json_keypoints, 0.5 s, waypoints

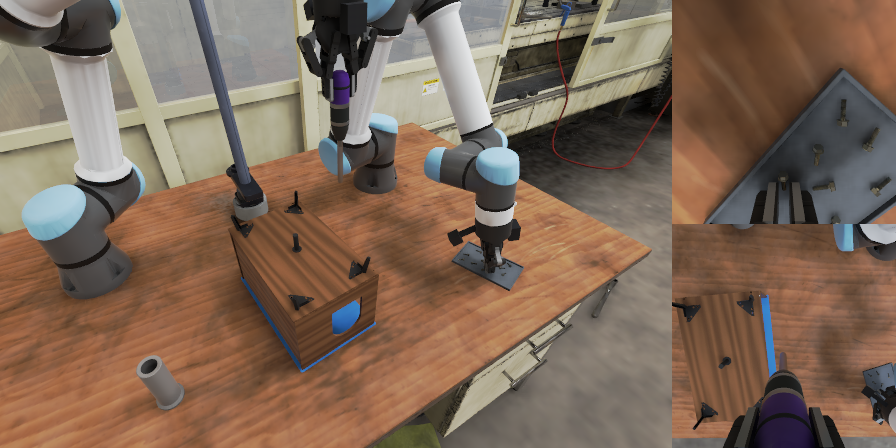R 350 114 1214, 0 1 -100, 0 100 1, 34. L 543 421 790, 11 17 -98, -84 55 0, 7. Camera 861 -183 1394, -67 38 -64, 50 87 -2
{"right": {"points": [349.7, 112.8, 1333.6, 349.6, 87.0, 1213.4, 349.7, 140.6, 1213.9]}, "left": {"points": [529.1, 400.3, 907.3, 531.4, 428.3, 789.9, 554.3, 413.5, 789.9]}}

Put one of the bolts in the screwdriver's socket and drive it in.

{"right": {"points": [349.6, 112.9, 1334.6, 349.5, 92.1, 1214.4, 349.6, 135.9, 1214.8]}, "left": {"points": [529.0, 400.3, 905.9, 534.4, 426.4, 788.4, 551.2, 415.5, 788.5]}}
